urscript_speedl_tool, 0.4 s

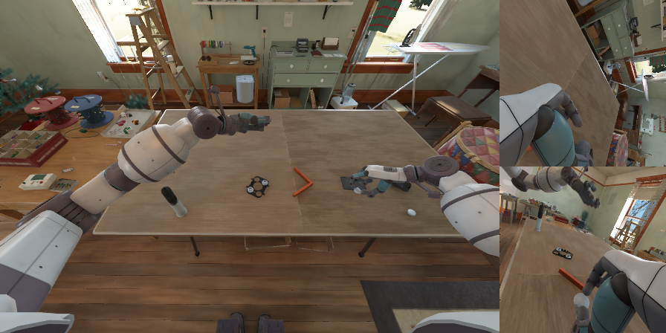R 460 614 384, -34 94 -4, -79 -26 55, 11, tips 25 34 133, 26 77 135, 9 54 85. L 79 374 530, 100 -1 -1, -1 -71 -71, 15, tips 24 -33 133, 26 -83 135, 9 -54 93. Base. Head 0 50. Camera 1493, 0 77 64, 100 0 0

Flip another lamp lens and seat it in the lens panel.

speedl(in_tool([0.043, 0.195, -0.045, -0.45, 0.34, 0.06]), a=5) # right
rq_move(237) # right
set_thumb([0.000, 0.000, 0.000]) # right
set_index([0.000, 0.000, 0.000]) # right
set_middle([0.000, 0.000, 0.000]) # right
speedl(in_tool([0.000, -0.002, 0.001, 0.00, 0.00, 0.00]), a=5) # left
rq_move(221) # left
set_thumb([0.000, 0.000, 0.000]) # left
set_index([0.000, 0.000, 0.000]) # left
set_middle([0.000, 0.000, 0.000]) # left
set_base([0.000, 0.000, 0.000])
set_head([0.00, 0.00])
